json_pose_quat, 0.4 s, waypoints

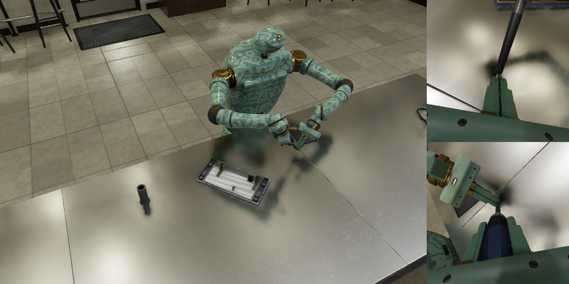R 609 -112 168, -14 56 -82, 84 -37 -39, 30. L 583 -25 55, 17 -66 -73, -96 -27 1, 1. Base. Camera 1472 -873 1192, -67 29 -68, 41 91 -2
{"right": {"position": [0.609, -0.112, 0.168], "rotation": [0.289, -0.823, -0.481, -0.087], "gripper": 0.030}, "left": {"position": [0.583, -0.025, 0.055], "rotation": [0.225, 0.742, -0.563, 0.287], "gripper": 0.001}, "base": [0.000, 0.000, 0.000]}

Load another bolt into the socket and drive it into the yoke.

{"right": {"position": [0.607, -0.110, 0.166], "rotation": [0.287, -0.821, -0.487, -0.081], "gripper": 0.000}, "left": {"position": [0.583, -0.026, 0.058], "rotation": [0.227, 0.740, -0.562, 0.293], "gripper": 0.000}}
